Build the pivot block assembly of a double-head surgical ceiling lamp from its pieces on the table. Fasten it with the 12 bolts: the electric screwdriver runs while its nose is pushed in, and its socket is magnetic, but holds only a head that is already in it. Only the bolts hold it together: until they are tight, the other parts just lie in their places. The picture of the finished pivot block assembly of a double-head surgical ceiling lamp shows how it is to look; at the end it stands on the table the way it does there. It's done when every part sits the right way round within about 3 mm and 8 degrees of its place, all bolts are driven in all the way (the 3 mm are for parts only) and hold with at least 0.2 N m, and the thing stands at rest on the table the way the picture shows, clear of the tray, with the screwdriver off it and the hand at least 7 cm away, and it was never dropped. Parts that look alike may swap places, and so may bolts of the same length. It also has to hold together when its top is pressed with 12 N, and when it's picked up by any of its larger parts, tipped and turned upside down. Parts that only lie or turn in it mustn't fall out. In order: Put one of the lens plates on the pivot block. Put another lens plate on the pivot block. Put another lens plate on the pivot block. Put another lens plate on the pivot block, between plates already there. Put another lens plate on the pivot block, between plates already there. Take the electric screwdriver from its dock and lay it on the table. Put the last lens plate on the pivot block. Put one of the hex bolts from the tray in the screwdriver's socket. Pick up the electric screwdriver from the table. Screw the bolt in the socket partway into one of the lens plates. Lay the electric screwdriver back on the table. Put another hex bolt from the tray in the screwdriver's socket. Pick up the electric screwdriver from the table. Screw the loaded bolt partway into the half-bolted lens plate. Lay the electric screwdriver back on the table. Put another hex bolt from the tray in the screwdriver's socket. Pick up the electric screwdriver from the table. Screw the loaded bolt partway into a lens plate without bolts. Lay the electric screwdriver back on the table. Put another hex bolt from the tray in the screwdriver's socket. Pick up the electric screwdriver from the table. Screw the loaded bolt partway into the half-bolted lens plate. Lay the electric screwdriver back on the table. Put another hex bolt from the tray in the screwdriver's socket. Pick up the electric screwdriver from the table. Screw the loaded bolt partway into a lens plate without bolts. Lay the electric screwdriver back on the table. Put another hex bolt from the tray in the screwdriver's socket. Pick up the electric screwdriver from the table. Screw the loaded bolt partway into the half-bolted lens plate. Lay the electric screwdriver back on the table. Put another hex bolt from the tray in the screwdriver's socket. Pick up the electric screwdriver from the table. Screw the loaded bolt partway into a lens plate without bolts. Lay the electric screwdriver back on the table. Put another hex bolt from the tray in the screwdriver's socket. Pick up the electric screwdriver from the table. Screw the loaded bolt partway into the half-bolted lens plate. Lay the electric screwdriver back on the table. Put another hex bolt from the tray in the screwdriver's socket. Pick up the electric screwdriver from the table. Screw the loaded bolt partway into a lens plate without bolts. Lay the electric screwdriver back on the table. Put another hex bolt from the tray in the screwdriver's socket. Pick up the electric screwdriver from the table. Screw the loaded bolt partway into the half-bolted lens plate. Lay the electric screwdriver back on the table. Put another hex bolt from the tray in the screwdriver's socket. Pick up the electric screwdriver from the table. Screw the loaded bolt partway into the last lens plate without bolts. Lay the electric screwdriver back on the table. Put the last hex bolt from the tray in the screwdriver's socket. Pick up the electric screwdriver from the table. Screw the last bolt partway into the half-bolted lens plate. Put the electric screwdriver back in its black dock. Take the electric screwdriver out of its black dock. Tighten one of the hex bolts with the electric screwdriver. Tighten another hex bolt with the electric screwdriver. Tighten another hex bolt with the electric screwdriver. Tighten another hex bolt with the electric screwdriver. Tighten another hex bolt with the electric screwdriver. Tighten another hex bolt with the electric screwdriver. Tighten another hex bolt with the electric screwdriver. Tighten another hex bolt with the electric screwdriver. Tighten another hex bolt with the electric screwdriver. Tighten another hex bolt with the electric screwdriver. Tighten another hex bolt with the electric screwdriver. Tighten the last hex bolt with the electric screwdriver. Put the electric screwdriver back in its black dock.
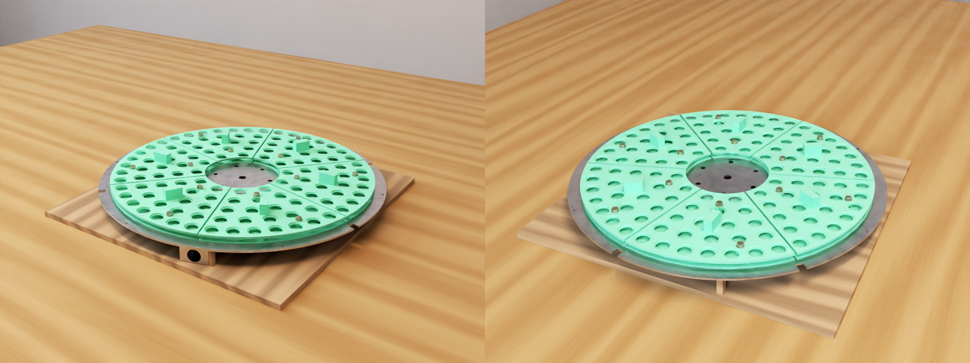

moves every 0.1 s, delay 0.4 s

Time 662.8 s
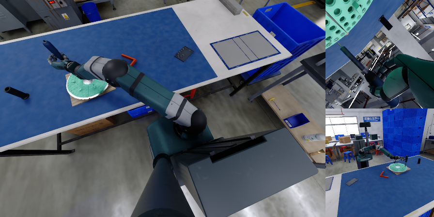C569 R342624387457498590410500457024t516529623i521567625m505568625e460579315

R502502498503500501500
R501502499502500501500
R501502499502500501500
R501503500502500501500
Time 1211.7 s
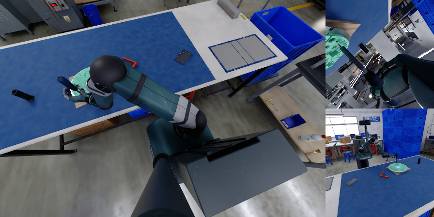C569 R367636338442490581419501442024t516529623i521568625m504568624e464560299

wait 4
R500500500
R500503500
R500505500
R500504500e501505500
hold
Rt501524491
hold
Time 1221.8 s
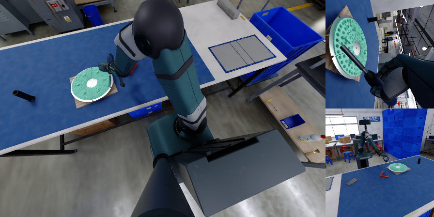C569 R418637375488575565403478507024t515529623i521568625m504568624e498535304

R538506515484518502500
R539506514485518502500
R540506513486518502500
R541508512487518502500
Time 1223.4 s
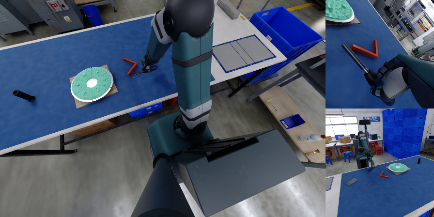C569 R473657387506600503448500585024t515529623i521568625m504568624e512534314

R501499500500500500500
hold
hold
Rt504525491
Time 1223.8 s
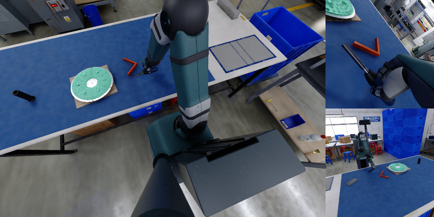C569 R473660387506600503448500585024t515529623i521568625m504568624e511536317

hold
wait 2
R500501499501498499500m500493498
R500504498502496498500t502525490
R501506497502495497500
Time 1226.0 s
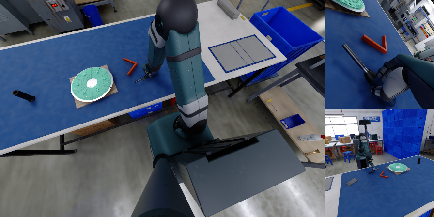C569 R473670386509599507442500581024t516529623i521568625m504568624e508540323

hold
R500501500
hold
hold
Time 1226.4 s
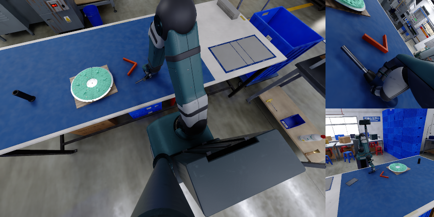C569 R473671386509599507442500581024t516529623i521568625m504568624e507541324

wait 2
R500502499t500514496i499490498m500496499
R500502500t500501500i500499500m500499500
Rt500498500i500502500m500502500
Rt500496500i500504500m500504500
Rt499490500i500509500m500510501
Rt498482500i500514500m500516501
Rt499486501i500510500m500510501
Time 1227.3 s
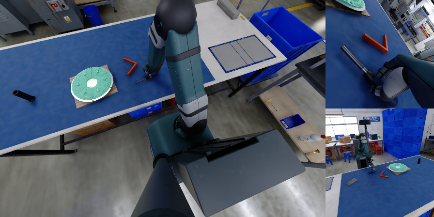C569 R474671386509599507442500581025t517529624i521569626m505568624e507541324

hold
Rt500498500i500500499
Ri500499500
R500498500t500499500i500502500m499502500
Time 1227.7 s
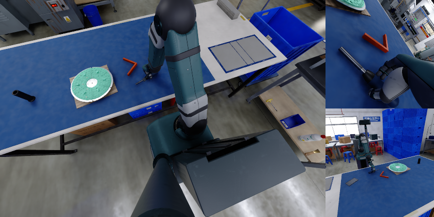C569 R474672386510599507442500581043t516519624i521578626m505578625e507541324

R500496499
R500491499
R500485500
R500480500
R500477500
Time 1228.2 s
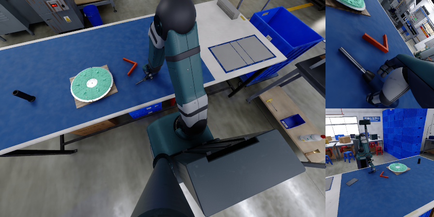C569 R474672386509599507442500581057t515511624i521583625m505583625e507541324

R500480500
R500489500
hold
hold
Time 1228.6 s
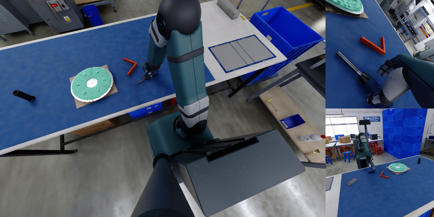C569 R473666386509599507442500581060t515510624i521584626m504584625e509538320

hold
hold
hold
hold
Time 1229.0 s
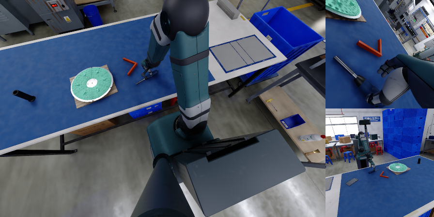C569 R473661386509599507442500581060t515510624i521584626m504584625e511536316

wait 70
Rt500499500i500501500
Rt500495501i499506501m500491498
Rt500488501i497513501m501474483
Rt500482499i495517499m502461461
Rt500483498i495514497m502470455
Rm502485466
hold
Ri500503499m500499495
hold
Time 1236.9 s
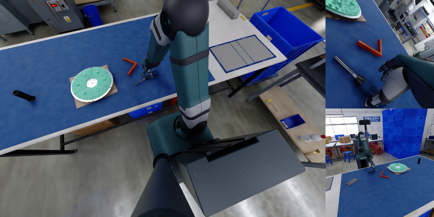C569 R473661386509599507442500581064t515499625i518598626m505558609e511536316

hold
hold
hold
Rt500505501i500498501
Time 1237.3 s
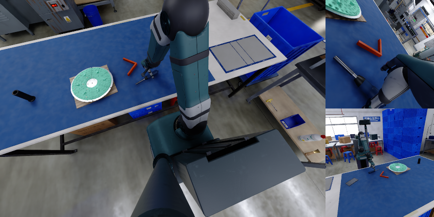C569 R473661386509599507442500581070t515488623i515602625m506543575e511536316

R503498505500502500500t500516501i500488501
R508496511500505501500t500516500
R516496522500510503500t500513496i500488497
R525498532500514505500t500510490i500489489
R531500538499517506500t500511484i500487483
R535501540500519507500t501510486i501489485
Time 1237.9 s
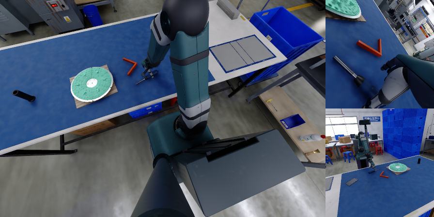C569 R474660387509599507443500582064t515493624i515601625m506543575e511536316

R538501540500519507500t501511491i501490492
R540502539501518507500t501511496i501490498
R542502537501518506500t501511499i501488500
R544501535501518507500t501509499i502488500
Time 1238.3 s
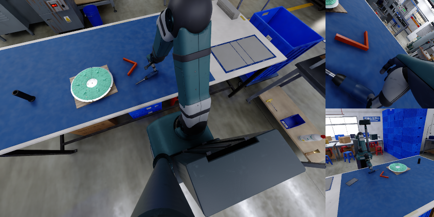C569 R482660398504600504459498591037t516511616i516582616m506543575e514537321

R545500533502518507500i501495500
R546501530502517506500t500504500i500495500
R547501528502516506500t500504501i500499500
R548501527502516506500t500498499i501494498m500500498
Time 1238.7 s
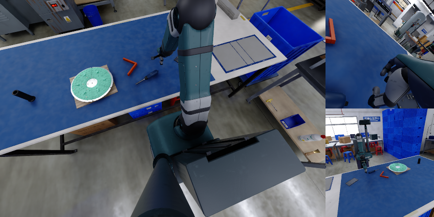C569 R498660414495600505485495599017t517524606i517569608m506543575e520542329

R549500527502516506500t500505497i502489495m500500497
R549500526502516506500t501511493i503484491m500500497
R546504522502515506500t501512495i502488494m500500497
R542507518503513505500t499495502i498508504m500500499
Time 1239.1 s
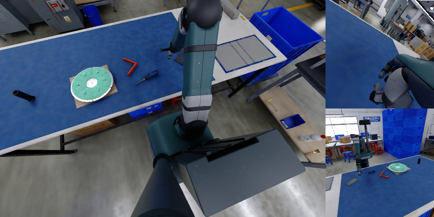C569 R515661427487599509511493599007t518531607i518562608m506543575e527546335

R532514514502509503500t500496503m500500502
R521521509501506502500
R511522505501503501500t500499502
R505516502m500501502
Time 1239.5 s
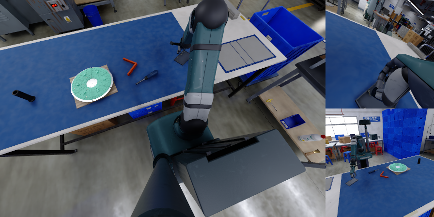C569 R534661438480597515534493594000t518538602i520550602m506543571e534550340

R502509500
hold
hold
hold
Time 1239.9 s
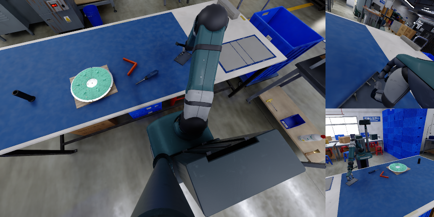C569 R544669442478596518543492590003t518534606i518560607m506543573e538557345

hold
hold
hold
hold
hold
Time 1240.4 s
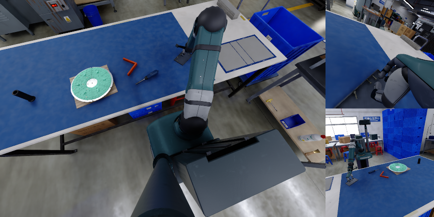C569 R544671442479596519543492590004t518533606i518561608m506544574e539558346

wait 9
R496503503
R492507506500499500500
R490511508500498500500
R489512507500498500500
R493511504
R497510502
R500508501
R500506500
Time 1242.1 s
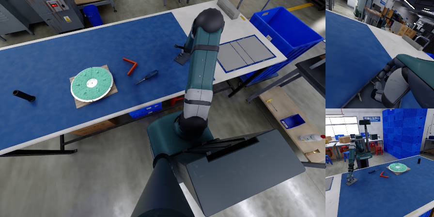C569 R541674444478596518542492591004t518533606i518561608m506544574e538561348

R500503500
R500503500
Ri500500501
hold
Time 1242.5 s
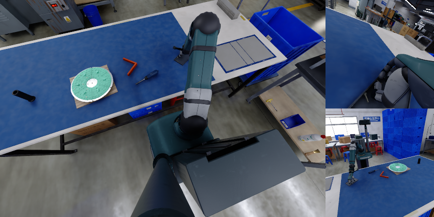C569 R540678446478596518541492591004t518533606i518561608m506544574e537564350

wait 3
Rt500501500
Rt500502499i500499500
Rt500504499i500497499m500500497
hold
R499503499t500503499i500497499m500500497
R500500499m500500497
Rm500500497
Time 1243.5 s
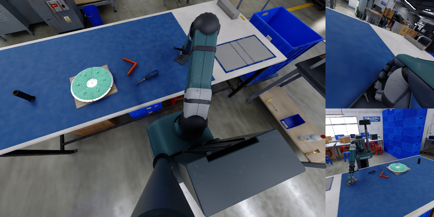C569 R540678446478596519541492591003t518534606i518560607m506544574e537565351

R500502500t500501499i500499500m500500497
Rt500501500i500499501m500500497
Rt500501500i500499501m500500497
R500503499t500500501m500500497
Rt500501500i500499500m500500497
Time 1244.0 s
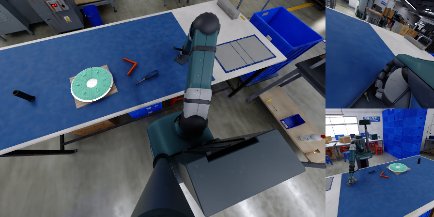C569 R540678446478596519541492591000t518538605i519557606m506544569e537565350

Rt500502500i500498500m500501498
Rm500501498
hold
Ri500499501
